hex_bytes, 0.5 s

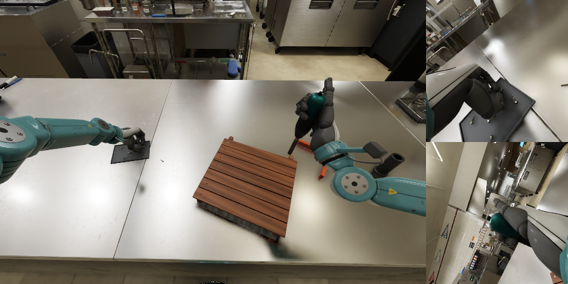R 185 240 361, -77 -40 49, 51 5 86, 0, tips 66 97 78, 20 30 83, 5 25 67. L -306 590 499, 17 99 -3, -14 0 -99, 0, tips 18 -36 107, 19 -58 108, 7 -44 74. Base. Head 0 48. Camera 591, 0 74 67, 100 0 0

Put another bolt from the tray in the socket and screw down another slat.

800800800800800800FFF80080080080080080080080080080D7F281C800800800FFC8008008007F4806809800800800800800800800800
